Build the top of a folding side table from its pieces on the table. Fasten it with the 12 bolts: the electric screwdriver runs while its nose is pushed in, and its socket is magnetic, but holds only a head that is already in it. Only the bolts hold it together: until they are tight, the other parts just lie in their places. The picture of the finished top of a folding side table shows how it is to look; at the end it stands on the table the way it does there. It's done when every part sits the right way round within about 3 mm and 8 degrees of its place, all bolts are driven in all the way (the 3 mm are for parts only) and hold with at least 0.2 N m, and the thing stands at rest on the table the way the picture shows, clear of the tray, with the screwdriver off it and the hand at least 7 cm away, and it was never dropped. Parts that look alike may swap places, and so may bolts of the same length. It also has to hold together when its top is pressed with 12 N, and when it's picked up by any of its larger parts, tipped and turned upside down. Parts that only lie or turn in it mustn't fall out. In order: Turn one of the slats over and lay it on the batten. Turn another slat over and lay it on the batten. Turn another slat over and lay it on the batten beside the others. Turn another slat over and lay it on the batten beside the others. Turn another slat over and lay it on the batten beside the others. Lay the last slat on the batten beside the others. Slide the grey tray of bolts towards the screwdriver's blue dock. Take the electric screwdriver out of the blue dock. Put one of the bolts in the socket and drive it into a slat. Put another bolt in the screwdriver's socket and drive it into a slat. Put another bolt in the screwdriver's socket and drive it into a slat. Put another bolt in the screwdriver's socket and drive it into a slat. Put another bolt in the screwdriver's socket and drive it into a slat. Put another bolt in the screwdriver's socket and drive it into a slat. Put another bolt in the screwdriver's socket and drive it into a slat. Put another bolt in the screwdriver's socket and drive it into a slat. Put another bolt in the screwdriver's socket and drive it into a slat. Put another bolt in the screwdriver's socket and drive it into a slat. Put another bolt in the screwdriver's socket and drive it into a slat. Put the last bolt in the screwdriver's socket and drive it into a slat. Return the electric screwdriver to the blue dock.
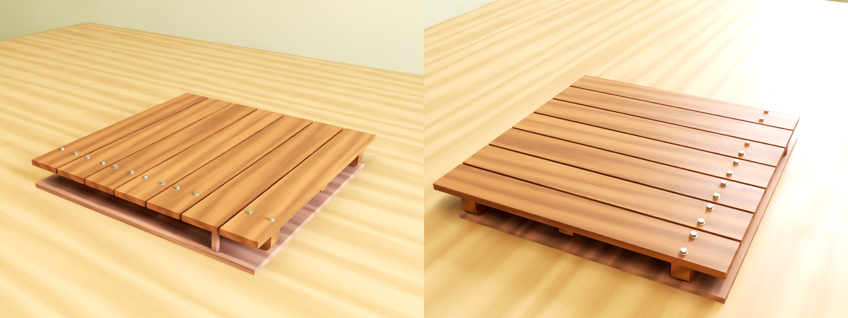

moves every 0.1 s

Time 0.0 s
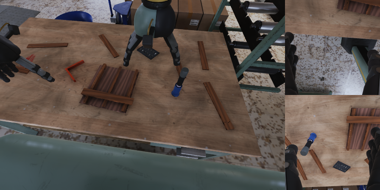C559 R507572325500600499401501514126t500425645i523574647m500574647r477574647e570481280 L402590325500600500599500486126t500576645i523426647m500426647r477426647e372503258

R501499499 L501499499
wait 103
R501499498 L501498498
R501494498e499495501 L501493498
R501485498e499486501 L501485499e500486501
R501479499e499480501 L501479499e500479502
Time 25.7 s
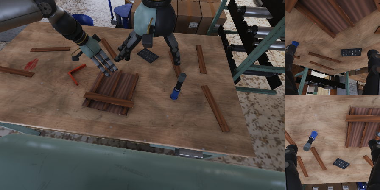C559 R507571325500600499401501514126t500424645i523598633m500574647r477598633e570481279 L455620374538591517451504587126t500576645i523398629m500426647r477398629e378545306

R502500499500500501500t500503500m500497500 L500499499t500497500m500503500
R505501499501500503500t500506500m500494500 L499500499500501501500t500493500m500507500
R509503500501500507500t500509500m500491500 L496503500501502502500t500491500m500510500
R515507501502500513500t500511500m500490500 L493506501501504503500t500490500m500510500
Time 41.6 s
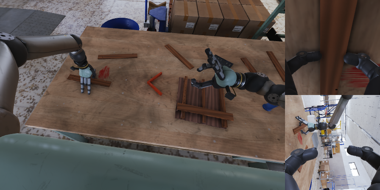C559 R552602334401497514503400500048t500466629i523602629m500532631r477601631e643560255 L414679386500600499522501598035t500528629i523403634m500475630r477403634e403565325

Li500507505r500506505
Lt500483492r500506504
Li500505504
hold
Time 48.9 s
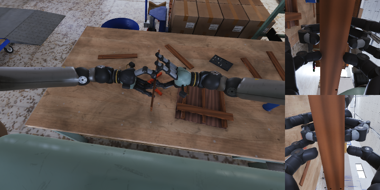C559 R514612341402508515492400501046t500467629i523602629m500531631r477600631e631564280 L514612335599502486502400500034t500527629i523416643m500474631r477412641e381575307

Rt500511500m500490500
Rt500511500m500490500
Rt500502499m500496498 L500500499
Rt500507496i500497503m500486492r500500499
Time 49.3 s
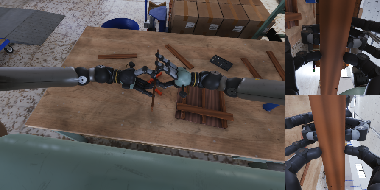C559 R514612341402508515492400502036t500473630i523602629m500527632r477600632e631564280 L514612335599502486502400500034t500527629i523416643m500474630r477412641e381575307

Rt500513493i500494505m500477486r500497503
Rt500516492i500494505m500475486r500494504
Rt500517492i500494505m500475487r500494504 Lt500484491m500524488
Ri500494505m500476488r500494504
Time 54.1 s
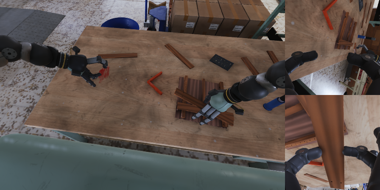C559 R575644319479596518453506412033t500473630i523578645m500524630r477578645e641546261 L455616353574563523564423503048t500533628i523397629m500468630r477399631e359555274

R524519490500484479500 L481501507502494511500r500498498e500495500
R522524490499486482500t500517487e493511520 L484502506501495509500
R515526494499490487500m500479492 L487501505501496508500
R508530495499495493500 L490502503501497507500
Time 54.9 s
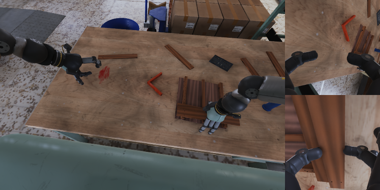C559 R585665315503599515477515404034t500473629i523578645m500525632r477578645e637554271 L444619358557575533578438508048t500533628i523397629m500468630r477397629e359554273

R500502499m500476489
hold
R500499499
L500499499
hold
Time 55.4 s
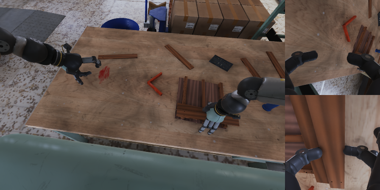C559 R585665315503599515477515404034t500473629i523578645m500525631r477578645e637555271 L444619358556576533578438508048t500533628i523397629m500468630r477397629e359554274

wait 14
R500500499
R500502499
R501504499500501500500
R501505499e499507501
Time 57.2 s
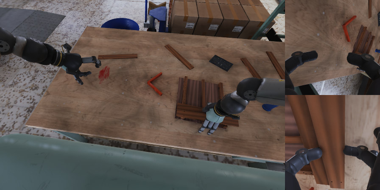C559 R585666315503599515477515404034t500473629i523578645m500525631r477578645e637555271 L444619358556576533578438508048t500533628i523397629m500468630r477397629e359554274

R501505499500501500500t500516490 Le500501501
R501505499e499507501
R501504500500501499500 Le501496502
R501506498m500476488e499508500
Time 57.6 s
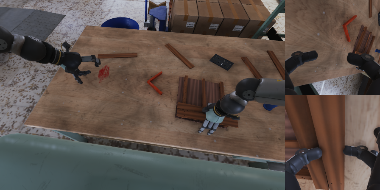C559 R585668315504599515475515404034t500473629i523578645m500525631r477578645e636557272 L444618358556576533578438508048t500533628i523397629m500468630r477397629e359555273

R500503500 L500498500e501495502
R501506497e500505500
R500502499m500477489 Le500506501
R500500501e499498502
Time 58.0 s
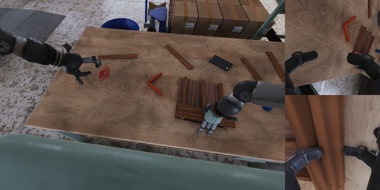C559 R585671315504599515475515404033t500473629i523578645m500524631r477578645e636560272 L444619358556576533578438508048t500533628i523397629m500468630r477397629e359554274

Le500503501
R500501500e499498502
Le500505501
Re499497502
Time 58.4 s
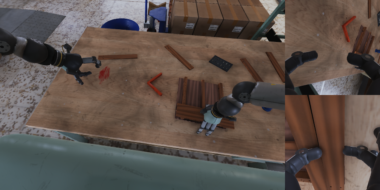C559 R585672315504599515475515404034t500473629i523578645m500525631r477578645e636560272 L444620358556576533578438508048t500533628i523397629m500468630r477397629e359553274

R501500498 Le500504501
R500501500 L501498500
hold
hold
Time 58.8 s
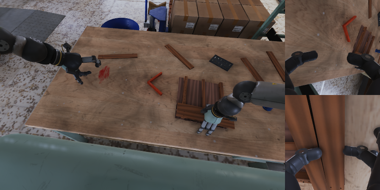C559 R586671315504599515475515404034t500473629i523578645m500525631r477578645e637561272 L444619358556576533578438509048t500533628i523397629m500468630r477397629e359554274

L500500499
hold
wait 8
R501500498
R501500498500499500500
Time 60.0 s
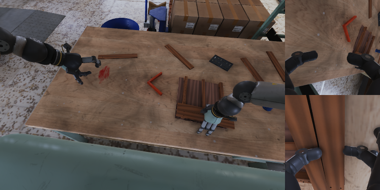C559 R586671315504599515475515404034t500473629i523578645m500525631r477578645e637561271 L444619358556576533578438508048t500533628i523397629m500468630r477397629e359554274

hold
hold
hold
hold
Re501504497
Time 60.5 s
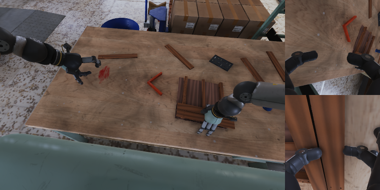C559 R586671315504599515476515404034t500473629i523578645m500524631r477578645e637561271 L444619358556576533578438508048t500533628i523397629m500468630r477397629e359554274

Le501498502
hold
Rm500476489
hold
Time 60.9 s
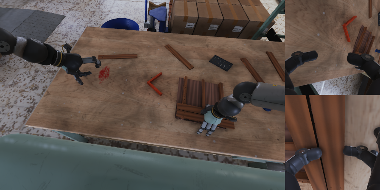C559 R586672315504599515476515404034t500473629i523578645m500524631r477578645e637563270 L444620358556576533578438508048t500533628i523397629m500468630r477397629e359554274

hold
hold
hold
hold
hold
hold
hold
hold
R500500499500499500500
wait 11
Rm500476488
hold
Rt500512495m500482493
Rt500504499m500494499
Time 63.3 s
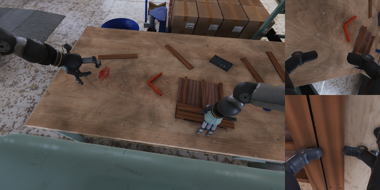C559 R586672315504599515477515404034t500473629i523578645m500524631r477578645e637563270 L444620358556576533578438508048t500533628i523397629m500468630r477397629e359554274

Rt500499500m500500501
Rm500501500
hold
Rt500499500m500501500
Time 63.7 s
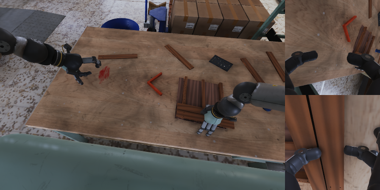C559 R586672315504599515477515404036t500472629i523578645m500526631r477578645e637563270 L444620358556576533578438508048t500533628i523397629m500468630r477397629e359554274

Rt500496500i500502499m500503500r500502499
Rt500493500i500510495m500506499r500510495
Rt500493501i500516491r500517491
Rt500494501i500516490m500503499
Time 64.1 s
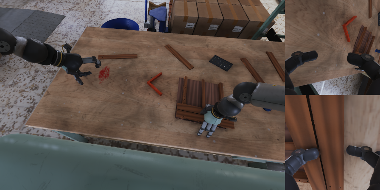C559 R586672315504599515477515404045t500468628i523586641m500531631r477586641e637563270 L444620358556576533578438508048t500533628i523397629m500468630r477397629e359554274

Ri500515490r500513491
Rr500510492
Ri500506495
R500498500t500499501i500502498
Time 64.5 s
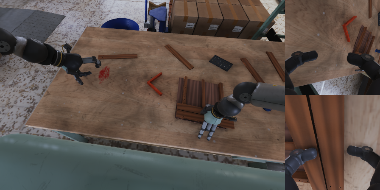C559 R586672315504599515477515404049t500465629i523600632m500531631r477601631e637563270 L444620358556576533578438508048t500533628i523397629m500468630r477397629e359554274

R500496500t500500501i500502498r500502498
Rt500502500
Ri500503497r500501499
Rt500503500i500504496
Rt500502500
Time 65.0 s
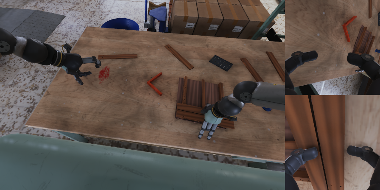C559 R586671315504599515477515404048t500466629i523599632m500531631r477602629e637563270 L444620358556576533578438508048t500533628i523397629m500468630r477397629e359554274

Ri500503498
hold
Ri500503497
hold
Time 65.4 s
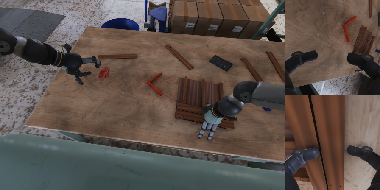C559 R585671315504599515477515404046t500467629i523602630m500531631r477602629e637563270 L444620358556576533578438508048t500533628i523397629m500468630r477397629e359554274

hold
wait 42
R500499499
R500495499
R500489499t500499500
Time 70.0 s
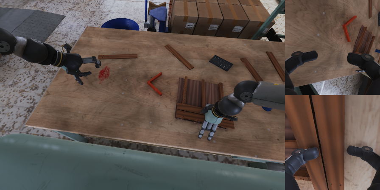C559 R585670315504599515477515404046t500467629i523603629m500531631r477602629e637562270 L444620358556576533578438508048t500533628i523397629m500468630r477397629e359554274

R500480499500500501500
R500473499500502502500m500501500
R497467502501511508500
R493466504501522515500
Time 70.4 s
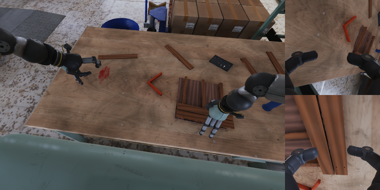C559 R584657316497599516464514408047t500467629i523603629m500532631r477603629e640558265 L444620358556576533578438508048t500533628i523397629m500468630r477397629e359554274

R490472505500528519500
R489479506499530522500
R489483507496531523500
R489483506494531524500
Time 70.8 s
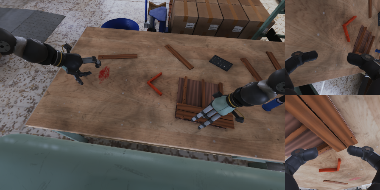C559 R579648319473595519425492434048t500467629i523603629m500532630r477603629e644557253 L444620358556576533578438508048t500533628i523397629m500468630r477397629e359554274

R489483506492531524500
R490483506490529524500 L500498499
R489483507488528524500
R488484506486527524500
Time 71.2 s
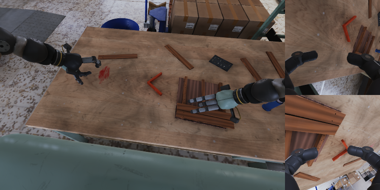C559 R573640322450584521414455475048t500467629i523603629m500532630r477603629e645557245 L443619358556576533578438508048t500533628i523397629m500468630r477397629e359554274

R489483506484526525500
R488483506482525525500
R488483507480523525500
R488483506478522525500
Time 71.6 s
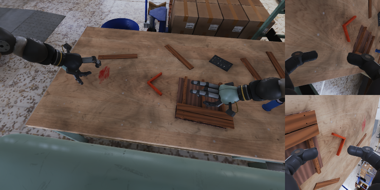C559 R568633325429567522437426522048t500467629i523603629m500532630r477603629e645558242 L444619358556576533578438508048t500533628i523397629m500468630r477397629e359554274

R488483506477520525500
R488484506476518525500e499502504
R487484506474516525500 Le500500501
R487484507472515525500e499506508
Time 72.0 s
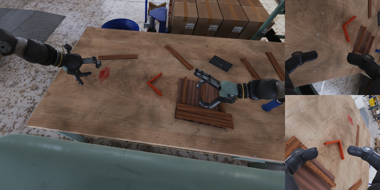C559 R562626329414546521476426563048t500467629i523603629m500532630r477603629e645560243 L444620358556576533578438508048t500533628i523397629m500468630r477397629e359553274

R487485507471512525500
R487482507471510525500
R488485505471507523500
R489485505472505522500
